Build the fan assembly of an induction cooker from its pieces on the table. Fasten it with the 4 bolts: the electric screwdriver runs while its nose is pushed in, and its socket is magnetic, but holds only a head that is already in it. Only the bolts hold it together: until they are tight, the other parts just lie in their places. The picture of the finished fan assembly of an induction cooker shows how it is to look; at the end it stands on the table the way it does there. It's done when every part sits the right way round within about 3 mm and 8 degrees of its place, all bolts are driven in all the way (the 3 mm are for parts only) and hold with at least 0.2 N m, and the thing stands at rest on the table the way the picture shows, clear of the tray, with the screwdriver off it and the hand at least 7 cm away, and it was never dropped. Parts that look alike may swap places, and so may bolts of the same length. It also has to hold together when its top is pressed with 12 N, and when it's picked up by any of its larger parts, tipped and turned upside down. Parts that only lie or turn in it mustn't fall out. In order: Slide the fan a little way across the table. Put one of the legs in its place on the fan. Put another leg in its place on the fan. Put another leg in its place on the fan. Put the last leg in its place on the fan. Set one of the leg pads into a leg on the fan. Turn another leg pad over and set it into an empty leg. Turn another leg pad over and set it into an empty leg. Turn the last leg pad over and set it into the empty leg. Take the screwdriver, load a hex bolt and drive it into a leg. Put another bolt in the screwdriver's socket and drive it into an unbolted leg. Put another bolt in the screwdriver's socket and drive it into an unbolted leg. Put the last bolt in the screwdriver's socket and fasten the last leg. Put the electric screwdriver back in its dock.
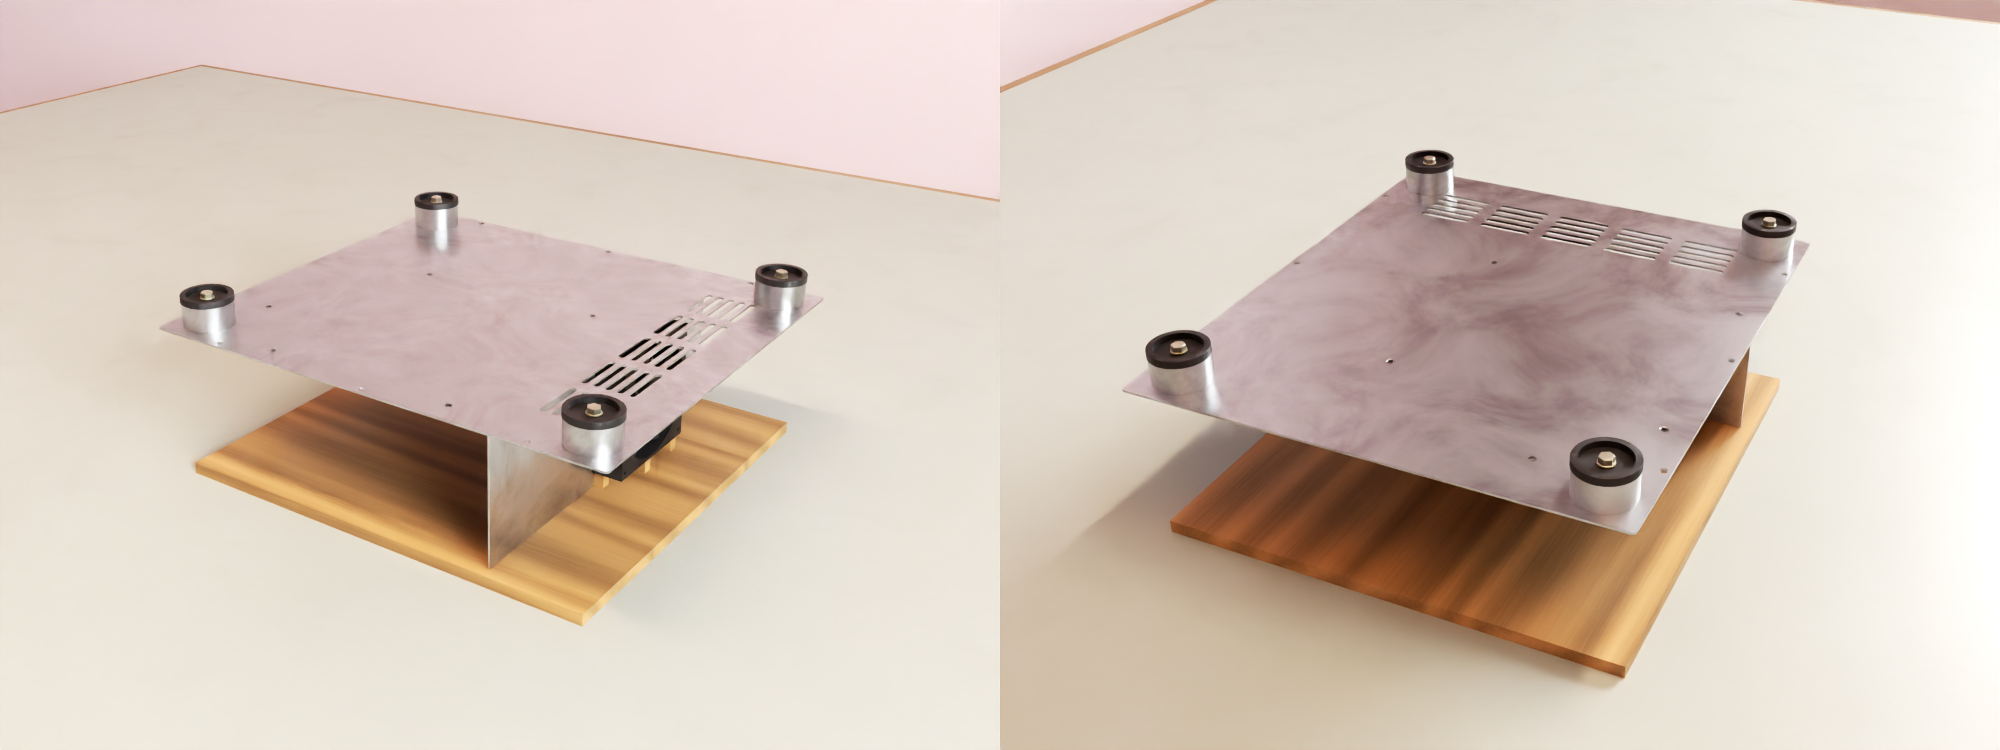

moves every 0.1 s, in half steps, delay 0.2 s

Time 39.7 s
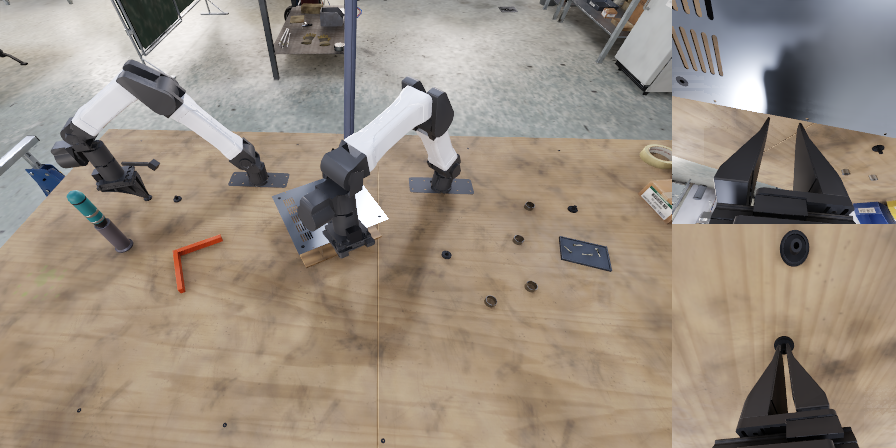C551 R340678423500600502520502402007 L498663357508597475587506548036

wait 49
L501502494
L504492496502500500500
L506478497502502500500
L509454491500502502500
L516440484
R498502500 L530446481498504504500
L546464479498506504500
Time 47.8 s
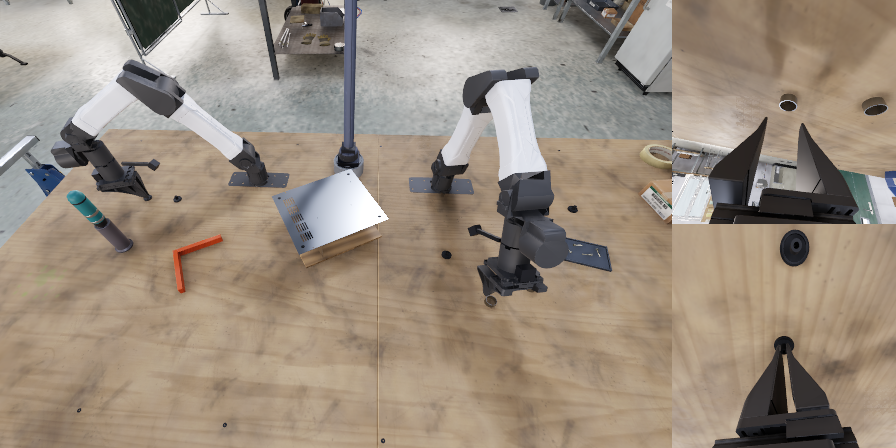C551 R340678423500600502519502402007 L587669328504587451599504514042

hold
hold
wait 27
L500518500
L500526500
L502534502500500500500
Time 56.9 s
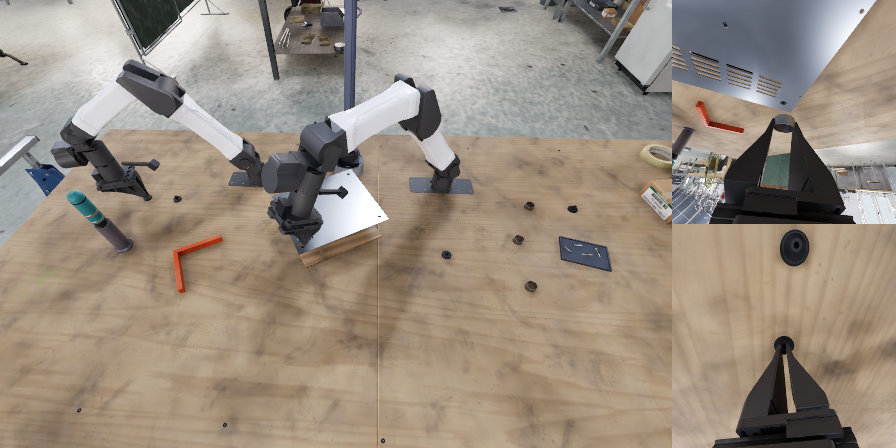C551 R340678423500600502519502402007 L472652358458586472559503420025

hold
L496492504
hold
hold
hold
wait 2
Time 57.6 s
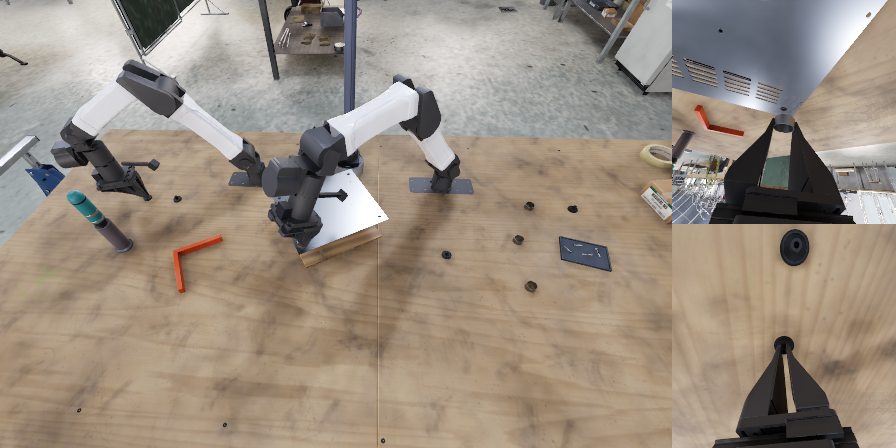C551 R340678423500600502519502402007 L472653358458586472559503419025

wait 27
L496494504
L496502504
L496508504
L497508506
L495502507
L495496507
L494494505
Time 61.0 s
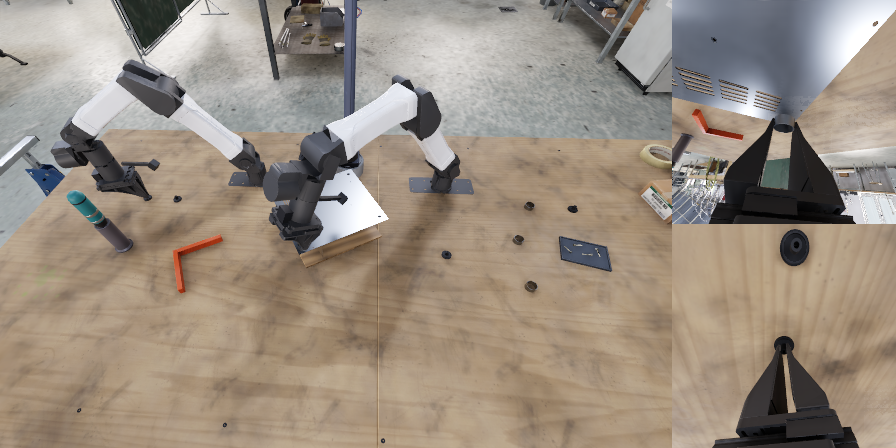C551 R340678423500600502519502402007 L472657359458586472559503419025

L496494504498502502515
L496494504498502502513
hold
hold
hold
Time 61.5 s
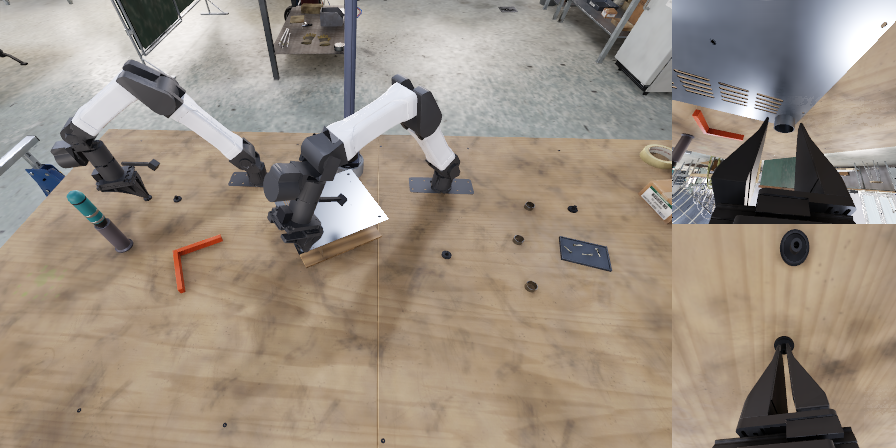C551 R340678423500600502519502402007 L471657359457586472559503419038

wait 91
L498492502
L502490498500498500500
L507486491500496498500
L515464488500494500500
L524444483498492502500
L552450480500486500500
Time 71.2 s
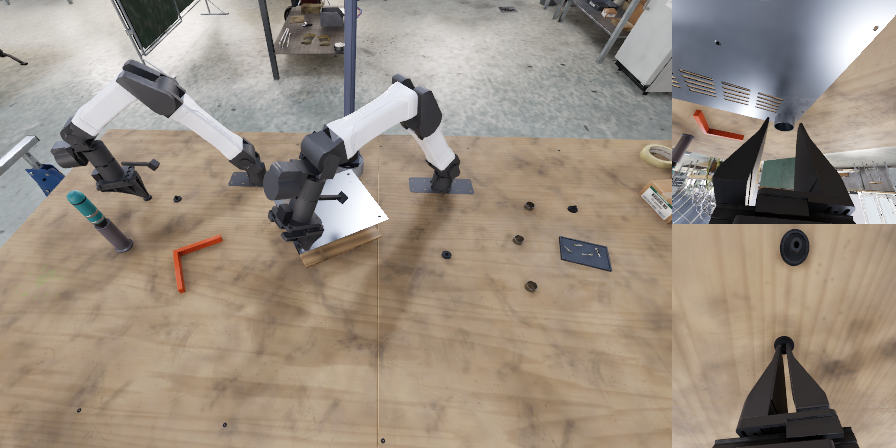C551 R340678423500600502519502402007 L473655358458586472560503420038

L578466479502480498500
L596478477502474498500
L602486475502470498500
L602492475502470500500
L604502477502470498500
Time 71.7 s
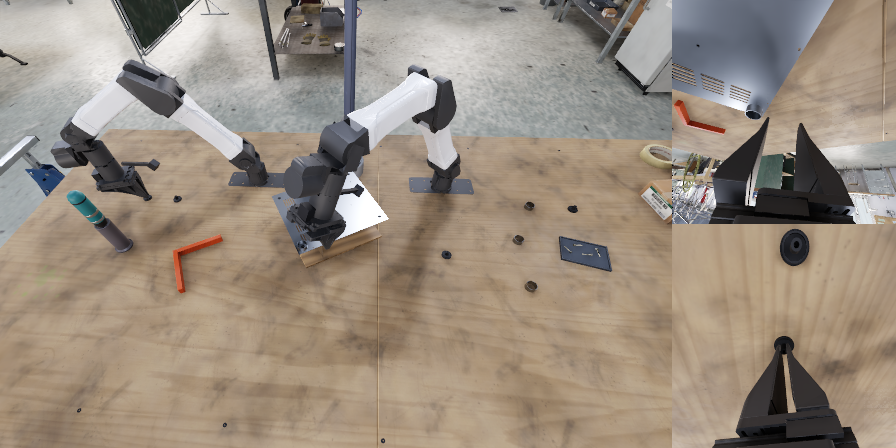C551 R340678423500600502519502402007 L490649353466588468572503431038

L608508478502470498500
L610510480502468498504
L610508480504468500500
L609508482504470500500
L611508482504472500500
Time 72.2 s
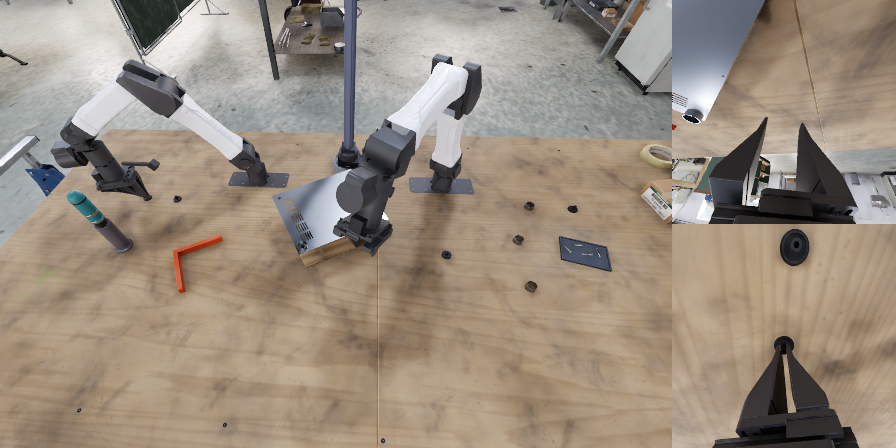C551 R340678423500600502519502402007 L516652348476590464587503450042

L611508486504472498500
L613510488504472498500
L610512490506470497500
L610514490506470499500
L606514490506470499500
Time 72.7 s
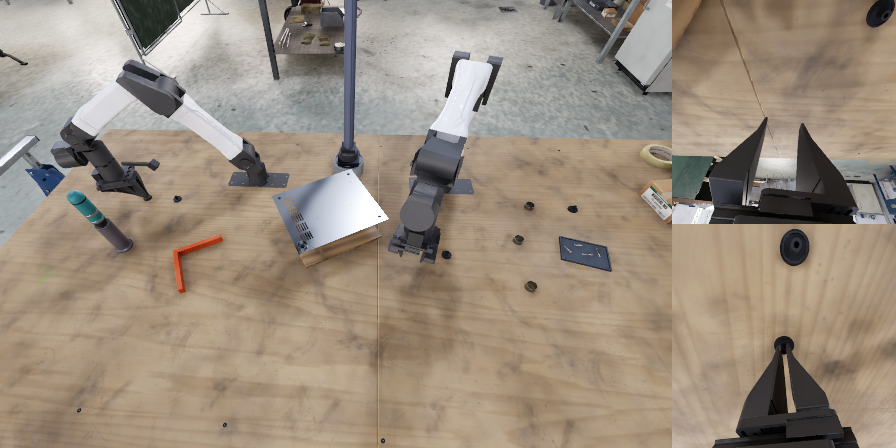C551 R340678423500600502520502402007 L543655344488592464596502473042

L607514488506470499500
L607512482506470499500
L607514482508470501500
L607516484510470501500
L607514486508470501500
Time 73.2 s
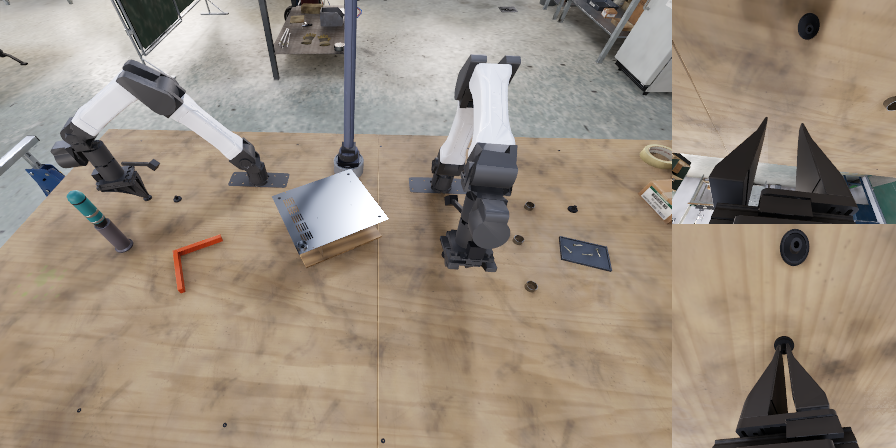C551 R340678423500600502519502402007 L569659340498594466600502499042

L605508486508472501500
L608508490508472501500
L604508493506472503500
L599512499506474503500
L591516502506476503500
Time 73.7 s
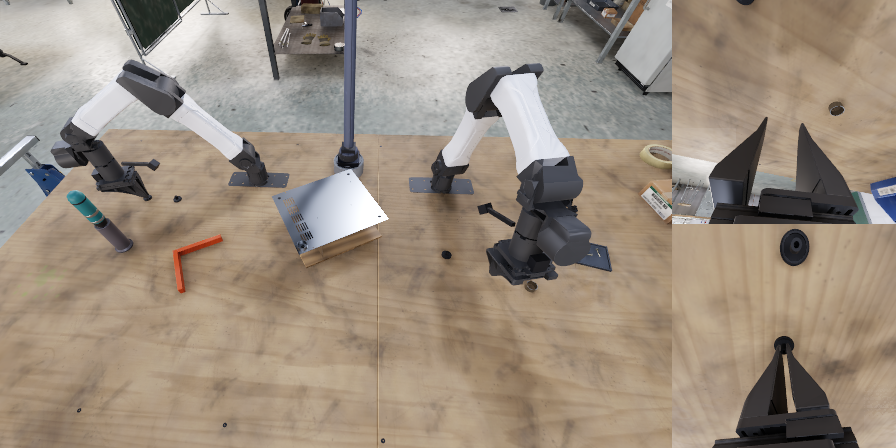C551 R340678423500600502520502402007 L595661337505596472597502524042

L579522501504480504500
L568528499502484502500
L552532500504488502500
L536534502504492502500
L522530502502494502500
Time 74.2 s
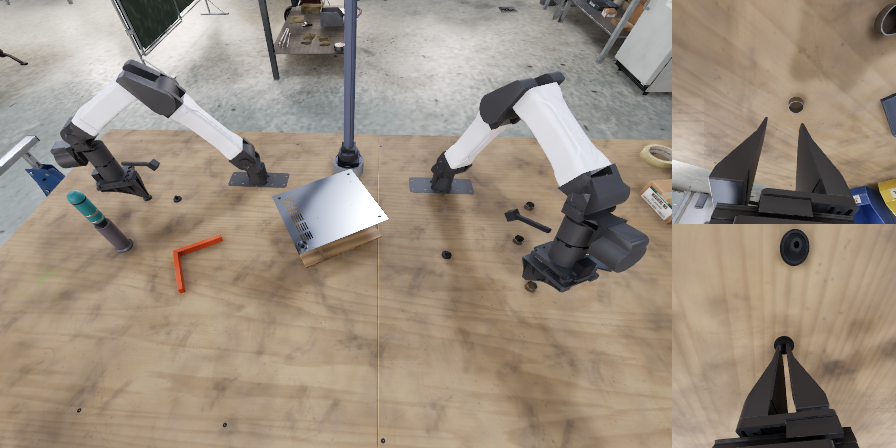C551 R340678423500600502519502402007 L613666338508597477592502539042

L514524498
L506524501
L502524504
hold
hold
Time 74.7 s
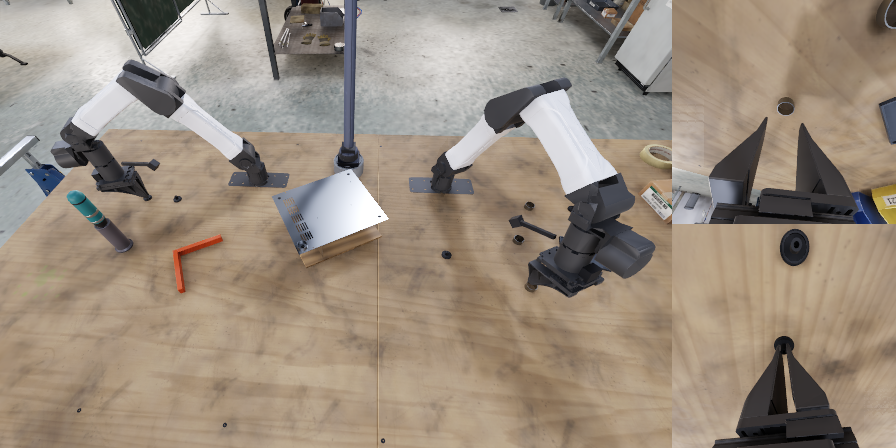C551 R340678423500600502519502402007 L616670338509597477591502542042

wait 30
L502518504
L502526502
L502536502
L502540504502498502500
L501538506
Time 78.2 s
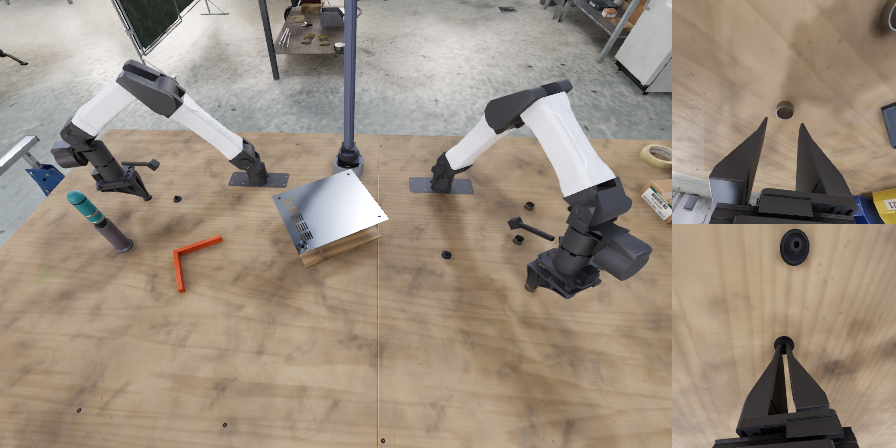C551 R340678423500600502519502402007 L616673338509597477591502542042

L501532506
L502526504
L502520504
hold
L500512504
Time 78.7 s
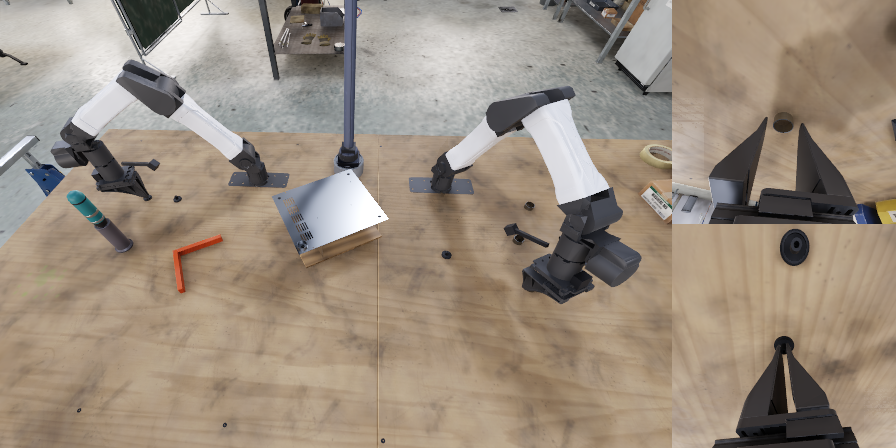C551 R340678423500600502519502402007 L616678338509597477591502542042

L500512504502500502480
hold
hold
hold
hold
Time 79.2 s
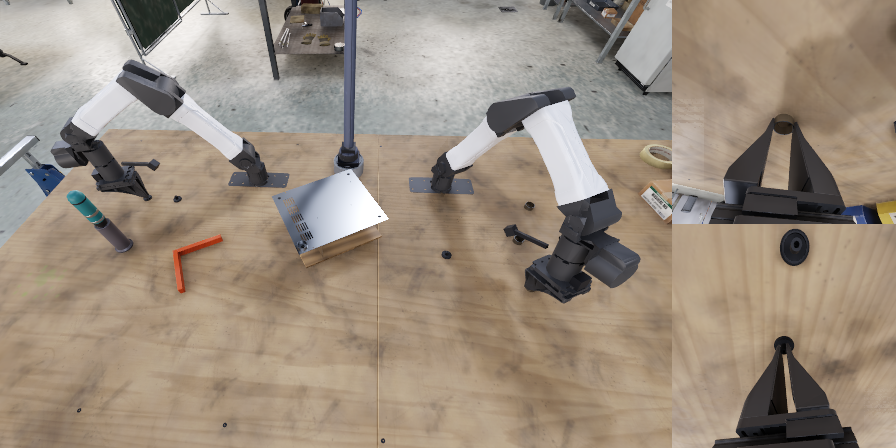C551 R340678423500600502519502402007 L616678338509597477591502542025

L500512504502500502496
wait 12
L500510504
L500496500500502500500
L497474494498502500500
L489452495498504500500
L481434496496508498500
L458432507496516498500
L433440517496524500500
L413454528498530500500
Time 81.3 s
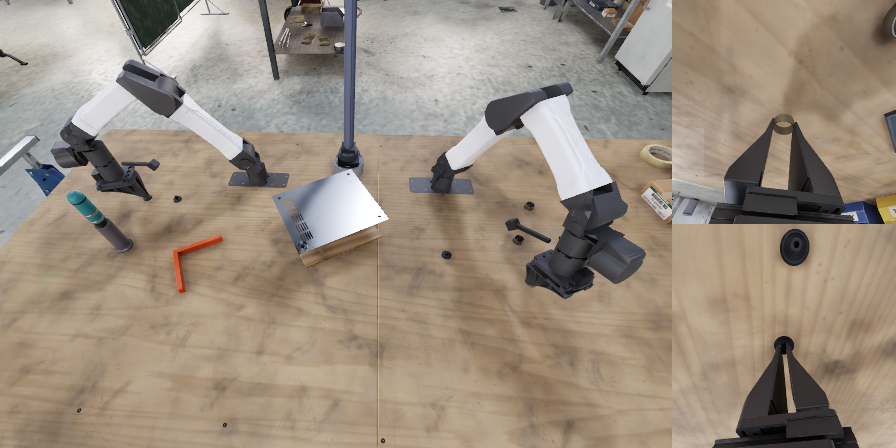C551 R340678423500600502519502402007 L612671339507597478592502538025

L400466539500534502500
L393474548500538502500
L393476554500538502500
L395480554500538500500
L397482552500540500500
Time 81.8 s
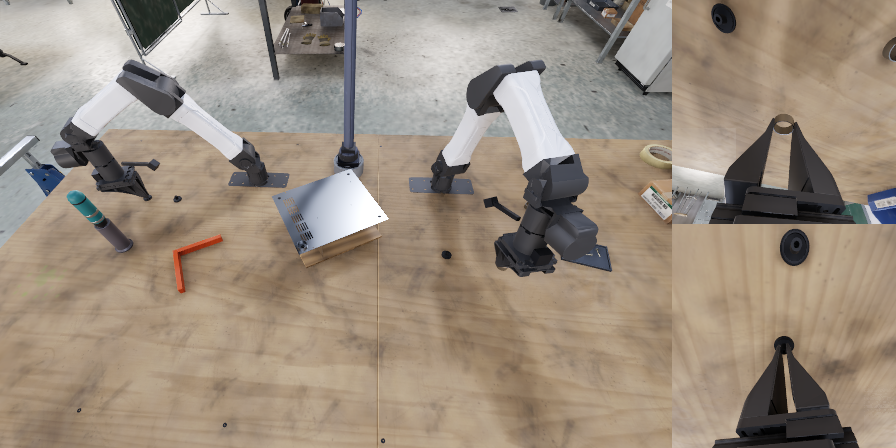C551 R340678423500600502519502402007 L586662348499597476600503508025

L401482551502538500500
L405478551502536500500
L407478552502536498500
L407480552500538498500
L405478553500538500500
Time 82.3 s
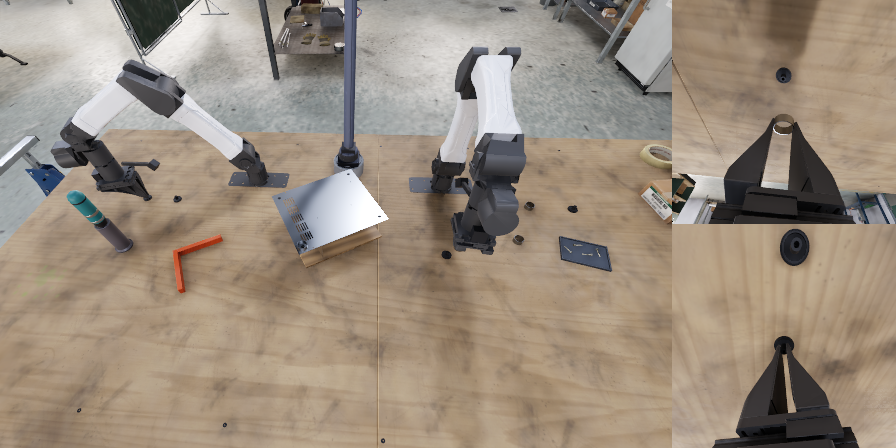C551 R340678423500600502519502402007 L565658358493597477598503480025

L401472551498538500500
L399470551500538500500
L401470549500538500500
L411472548500534500500
L421480547502530498500
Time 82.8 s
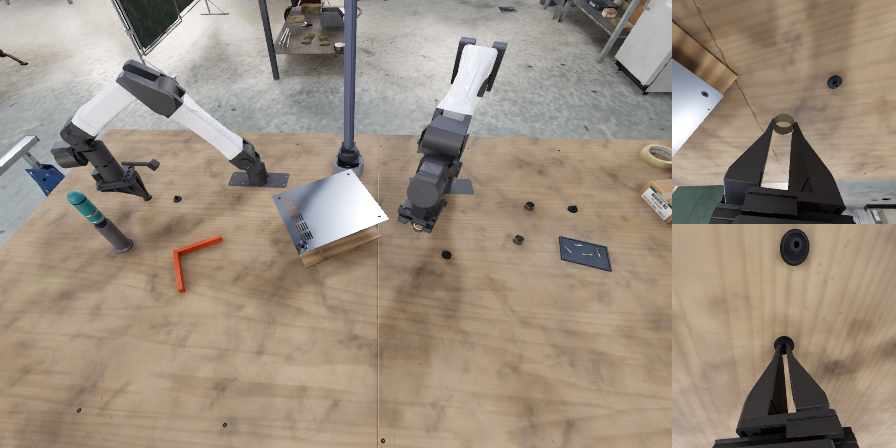C551 R340678423500600502520502402007 L541652370485597480586503450025

L430490542502528498500
L440498537500524498500
L453506531500520498500
L465516526500514498500
L475520515500508500500
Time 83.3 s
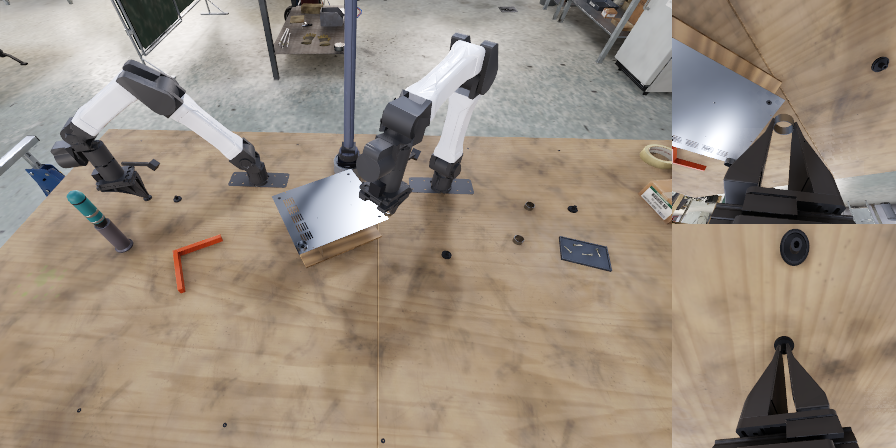C551 R340678423500600502519502402007 L525650380482597485573503431025

L487522509500506500500
L496522504
L498520504
L498514502
hold
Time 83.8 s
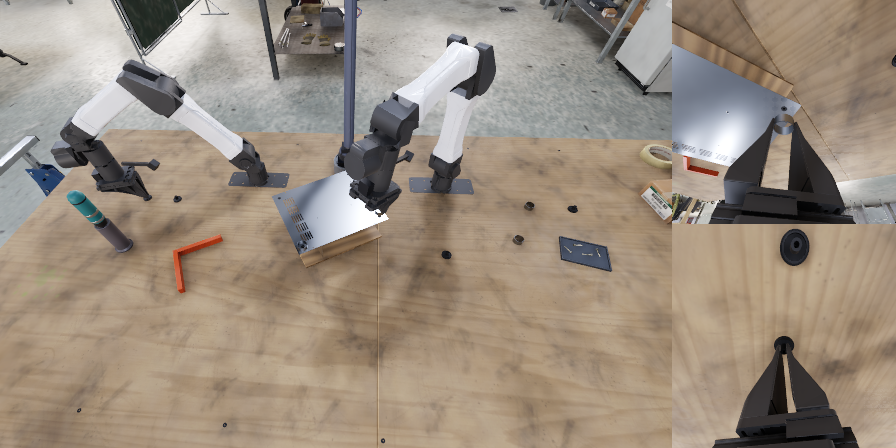C551 R340678423500600502519502402007 L521654382481597485570503428025

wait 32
L500510500
L500512500500500500500
L500518502
L500522504500502500500
L502520504
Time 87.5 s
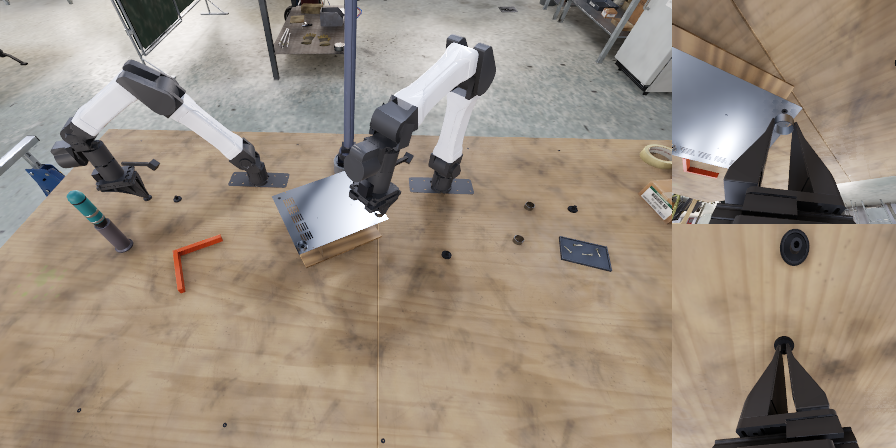C551 R340678423500600502519502402007 L521655382481597485570503428025

L500516502
L500510502
hold
L500502502500502500515
L500502502500502500513
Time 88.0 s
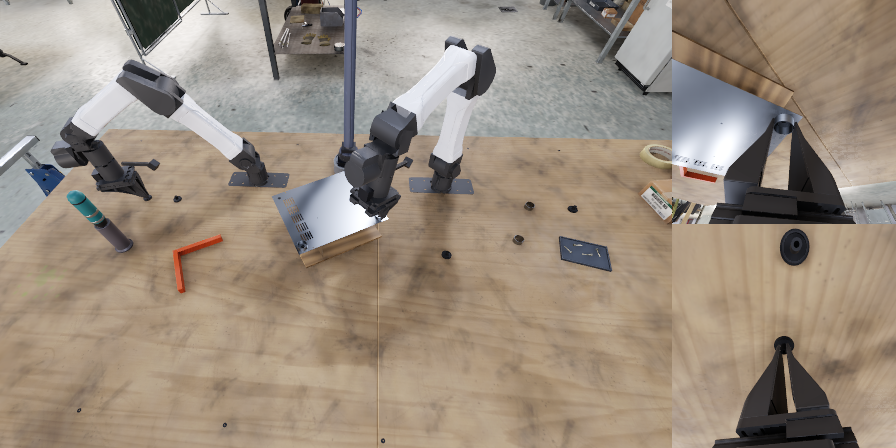C551 R340678423500600502519502402007 L522658382481597485570503428025

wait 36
L500502502
hold
hold
hold
hold
hold
hold
hold
hold
hold
hold
hold
hold
hold
hold
hold
hold
hold
hold
hold
hold
hold
hold
hold
hold
L500500502
L502488498498500500500
L505472493498498502500
L511454491496494502500
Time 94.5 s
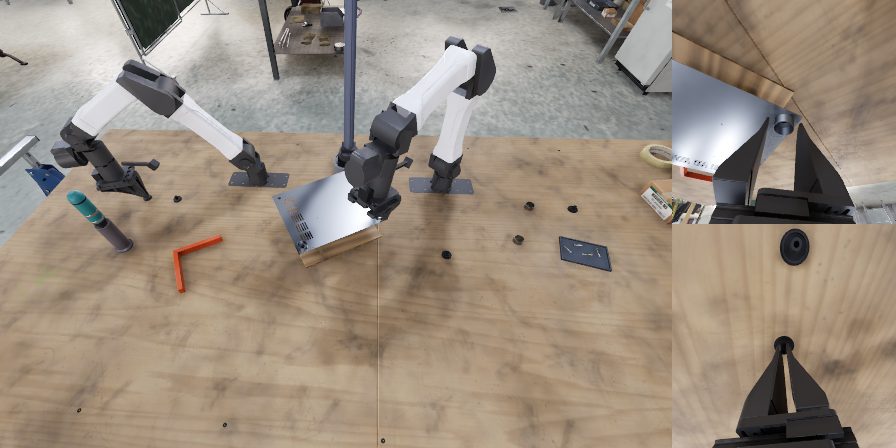C551 R340678423500600502519502402007 L522658382481597485570503428038

L519446488496490504500
L537456488496484504500
L553474490496476502500
L567490487494470503500
L577502484494466505500
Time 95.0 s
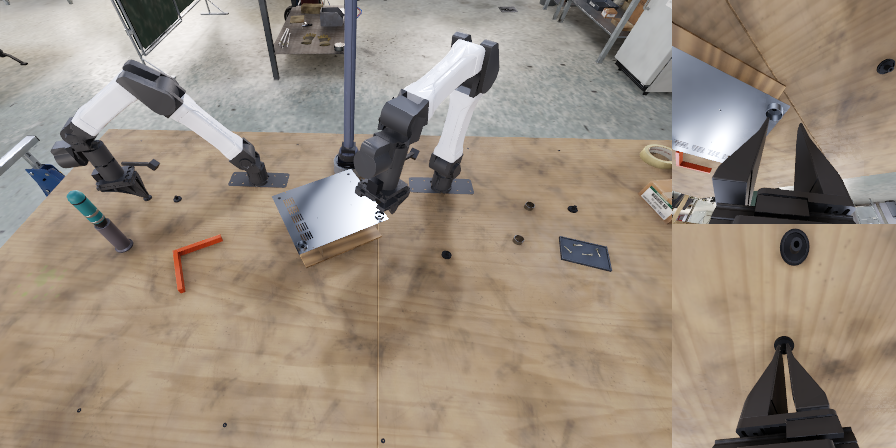C551 R340678423500600502519502402007 L528650380481597482576503436038

L582512479494462505500
L582516477492460505504
L580518477492462505500
L582516475492462505500
L582514475492462505500
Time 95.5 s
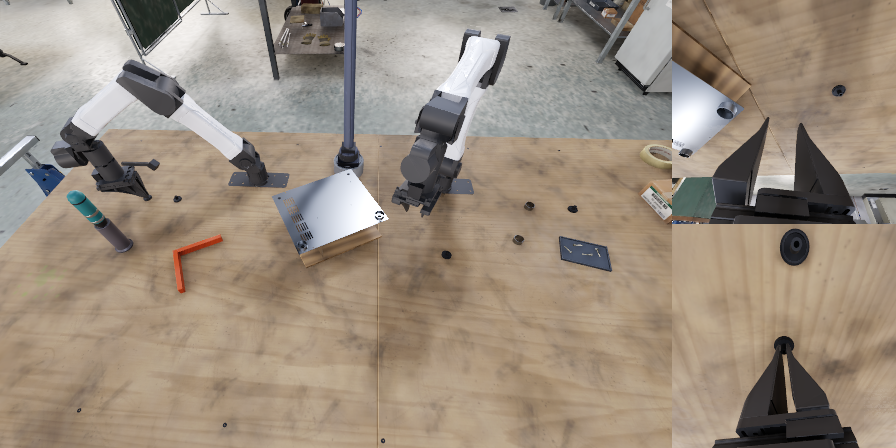C551 R340678423500600502519502402007 L548652375485595472592503461042

L584514477492462503500
L585512483492464503500
L587512486492462501500
L590512492492462501500
L592514494492462501500
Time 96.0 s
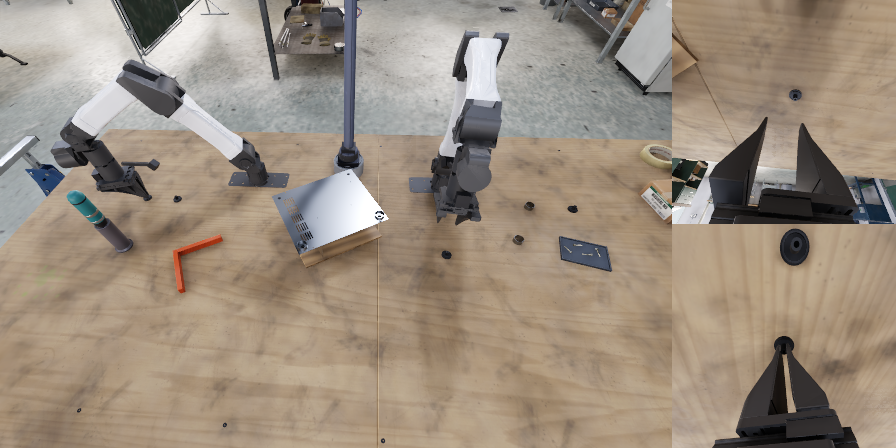C551 R340678423500600502519502402007 L568655370494593463600503492042

L594516498492462501500
L591516504492464499500
L587518509494464499500
L588520511494462499500
L592518510494460499500
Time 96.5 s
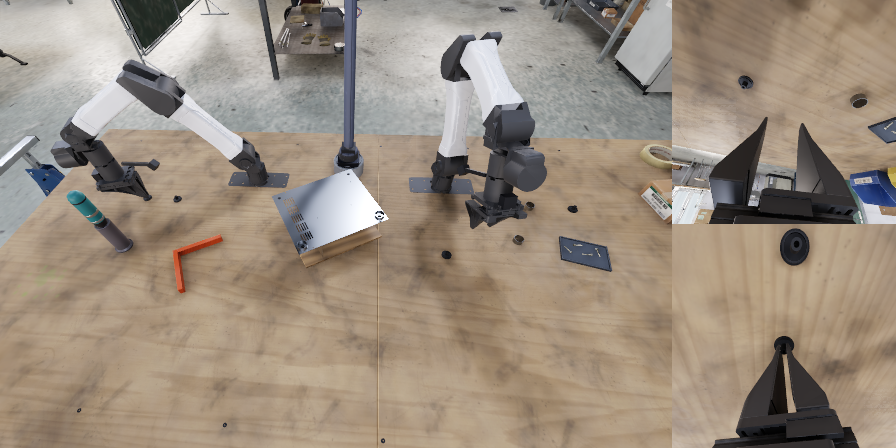C551 R340678423500600502519502402007 L591659369507590458597503523042

L592516512496460496500
L584514511496464496500
L576518512496468498500
L564524513498472498500
L554530512498476498500
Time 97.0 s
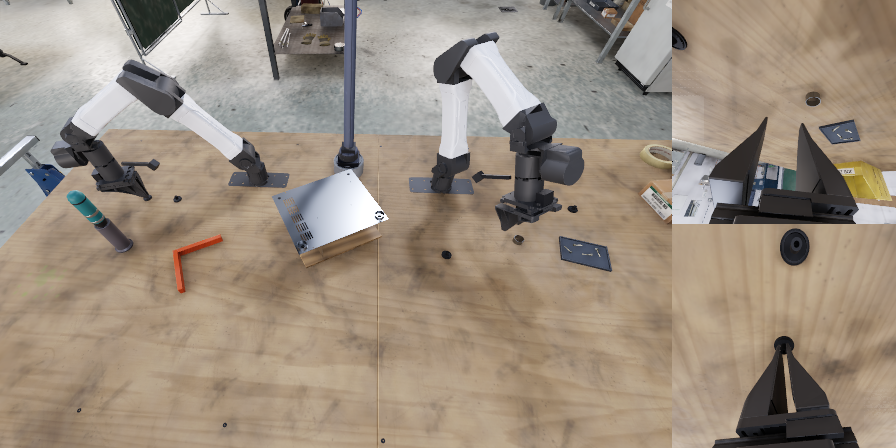C551 R340678423500600502519502402007 L612661371523588458585503552042

L539534508498480500500
L529534505500484500500
L519530504500490500500
L511524507500494500500
L507520505
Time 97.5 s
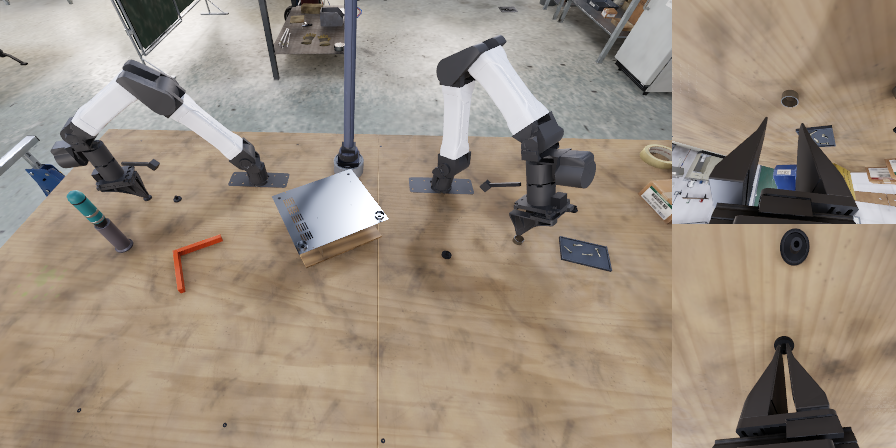C551 R340678423500600502519502402007 L621668373530587460578503563042

L502518504
hold
hold
hold
hold
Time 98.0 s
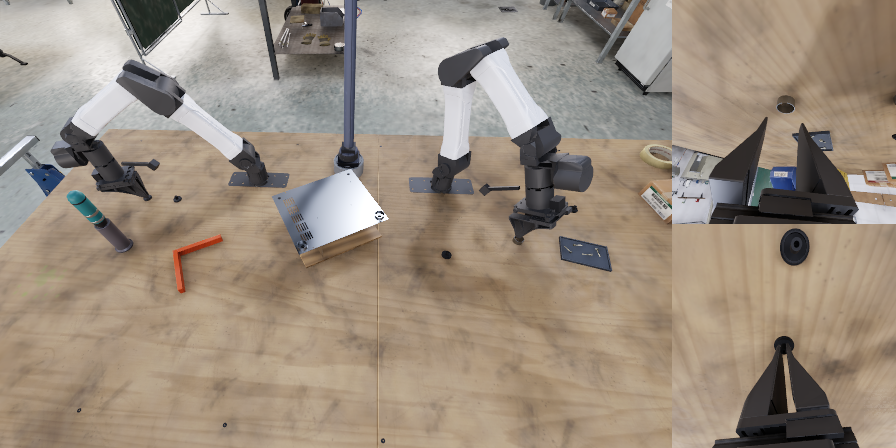C551 R340678423500600502519502402007 L621670373530587460577503564042

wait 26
L500510502
L500518500
L500528500
L500534500
L500532502500500500500
L500528504
L500522502
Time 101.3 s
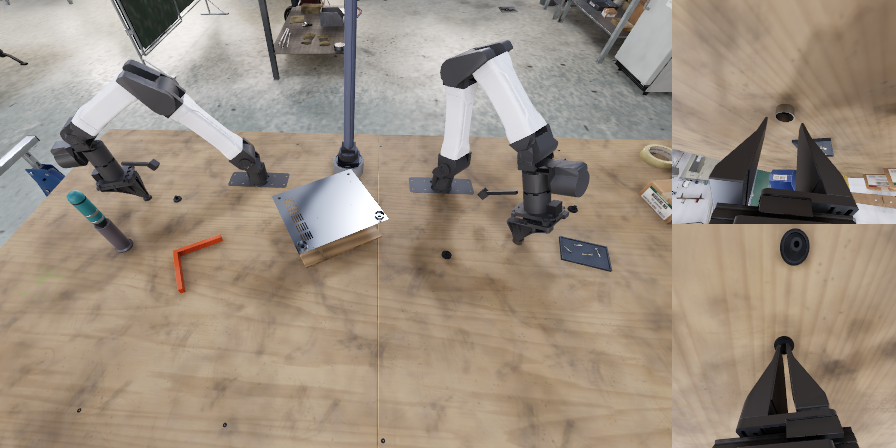C551 R340678423500600502519502402007 L622675373530587460577503564042

L500518502
hold
L498510502
hold
L498508504500500502480
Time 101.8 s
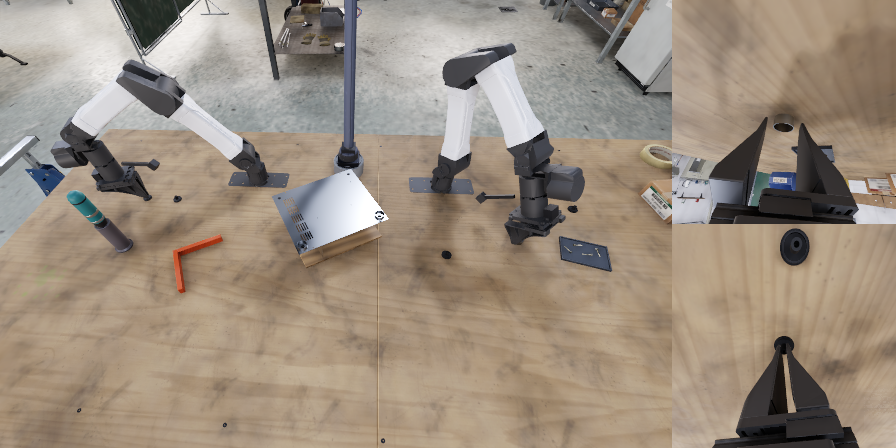C551 R340678423500600502519502402007 L622678373530586460577503564042

hold
hold
L500504502
hold
L500504502502500500496
hold
L500504502
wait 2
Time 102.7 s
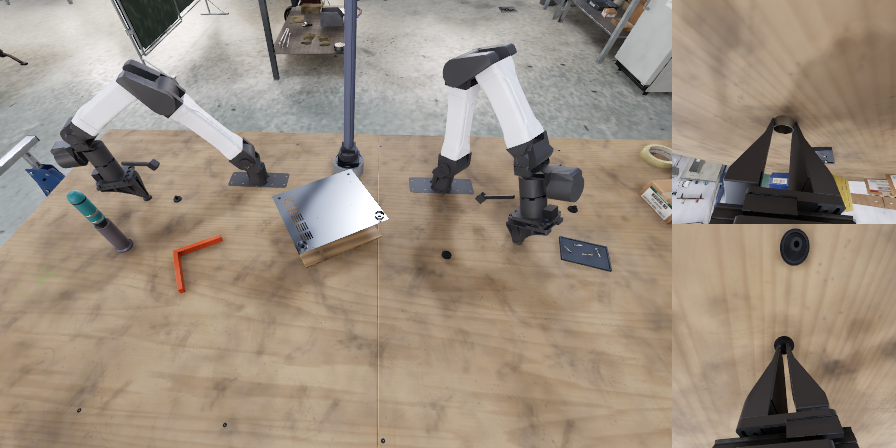C551 R340678423500600502519502402007 L621678373530586460577503564025

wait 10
L500498500500500500500
L498484496
L495466492498502498500
L487446487498506496500
L472434483498510496500
L449434479498518498500
L427440478498526500500
L409448480498530500500
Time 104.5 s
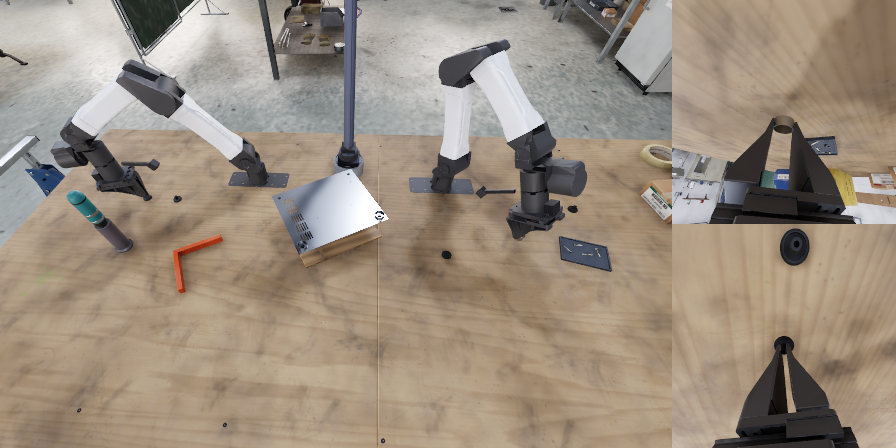C551 R340678423500600502519502402007 L617669371528586458580503559025

L400452483498532500500
L394458487498534498500
L394464491498534498500
L395472495500534500500
L398474501500532500500
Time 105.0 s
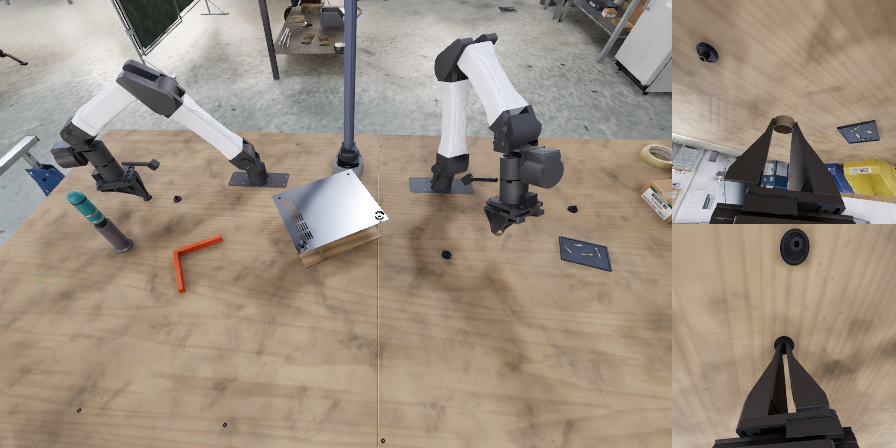C551 R340678423500600502519502402007 L593659367515586452593503535025

L398476505500532500500
L397476511498532500500
L393478518500534500500
L394480526500534498500
L397480529500534498500
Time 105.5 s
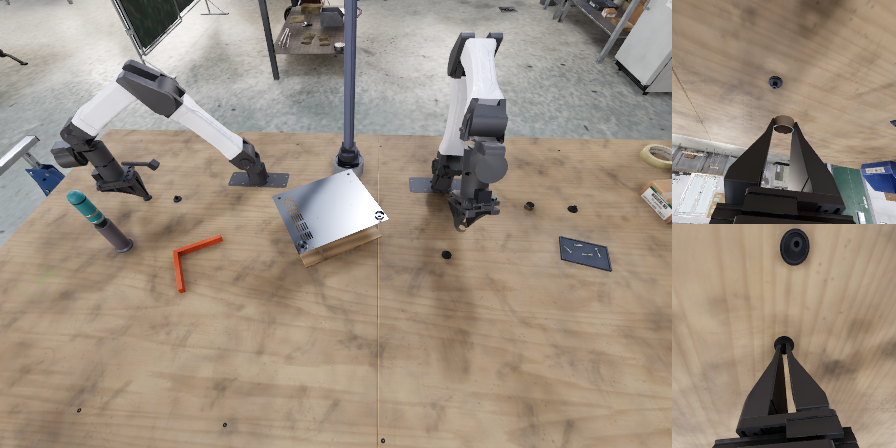C551 R340678423500600502519502402007 L568655368501587450600504508025

L399480531500534498500
L399480531500536500500
L397478533500536500500
L399478535500536500500
L399478535500536500500
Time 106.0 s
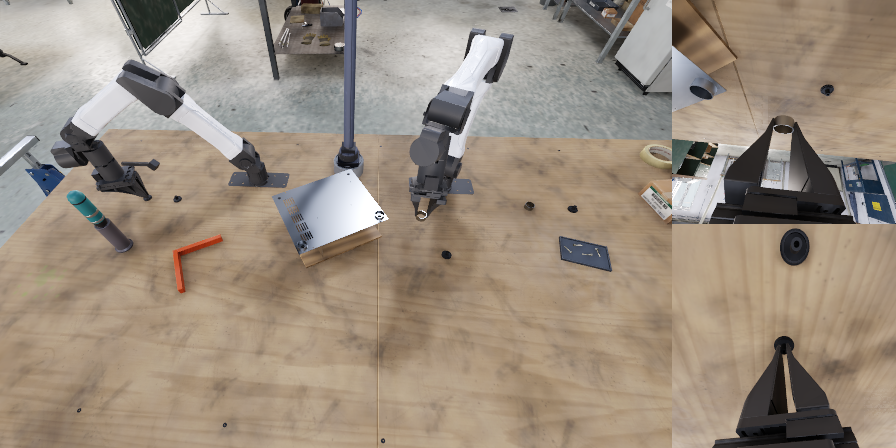C551 R340678423500600502519502402007 L539650377484587453597504475025

L397478535500538500500
L395476536500540498500
L395478536500538498500
L395480534502538498500
L397486529502536498500
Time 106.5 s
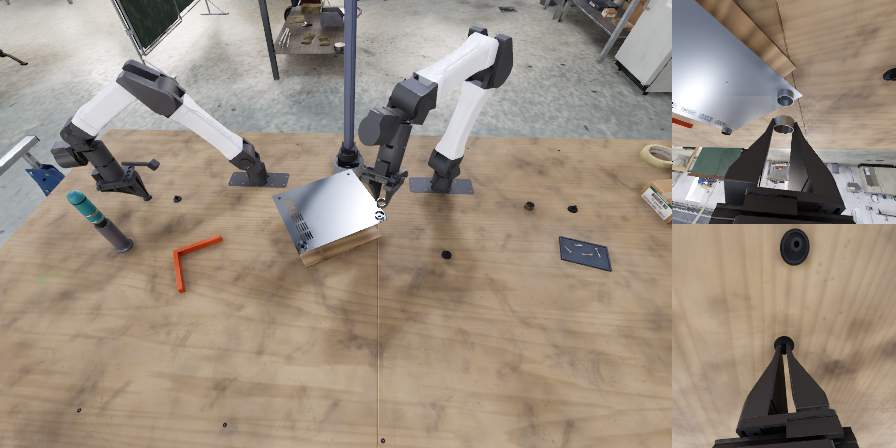C551 R340678423500600502519502402007 L517645384471586459586504449025

L394488528502536500500
L395494530502538500500
L395496530502538498500
L395498530502536498500
L395502530502536498500
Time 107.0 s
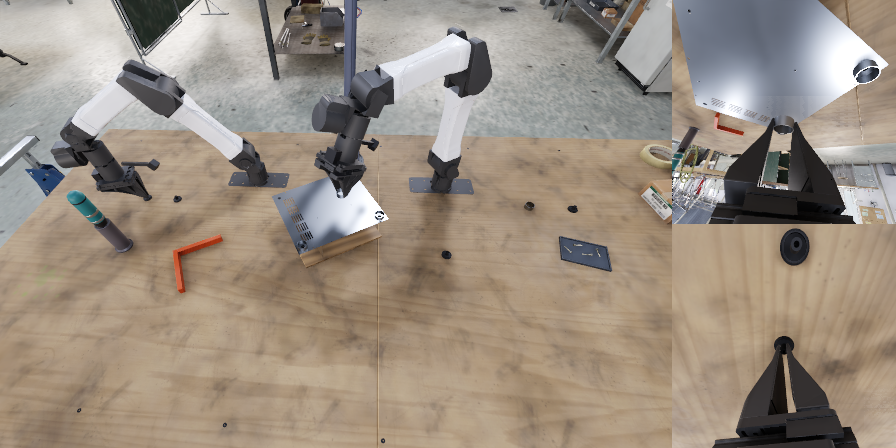C551 R340678423500600502519502402007 L491642390460586469567505426025

L399508531502536498500
L403516535500536498500
L413522536500532498500
L423526533502530498500
L433528528502526500500
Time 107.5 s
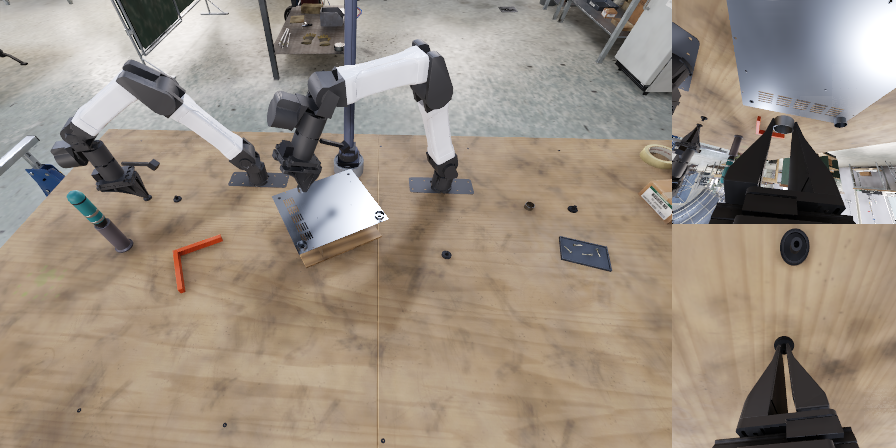C551 R340678423500600502519502402007 L465644397452586482542504409025

L442528522500522502500
L456530519500516500500
L466530516500512500500
L479530510500508498500
L491526507
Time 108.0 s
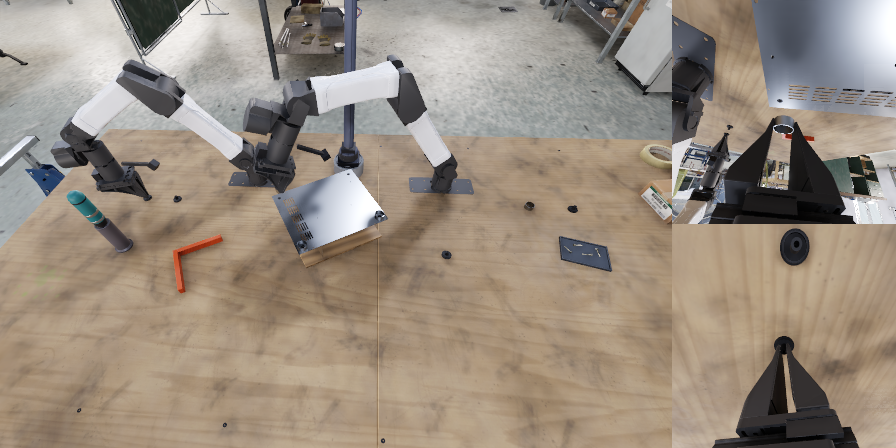C551 R340678423500600502519502402007 L453649401450586490528505404025

L494512505500504502500
L494502505500504504500
hold
hold
hold
